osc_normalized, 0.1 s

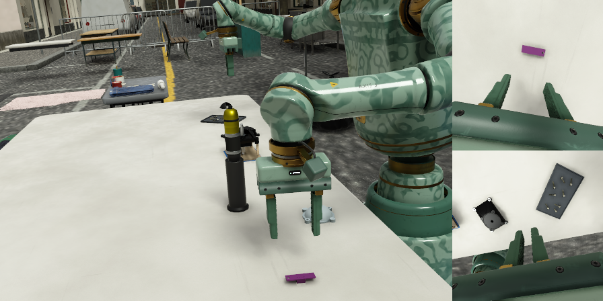R 452 -409 195, 0 0 -100, 1 -100 0, 14. L 498 524 68, 0 0 -100, 99 -12 0, 57. Base. Camera 678 1183 428, -11 -95 -31, -99 14 -8

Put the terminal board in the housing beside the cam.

[0.000, 0.000, 0.000, 0.000, 0.000, 0.000, 0.75, 0.010, 0.061, -0.003, -0.002, 0.000, 0.025, -0.05, 0.000, 0.000, 0.000]
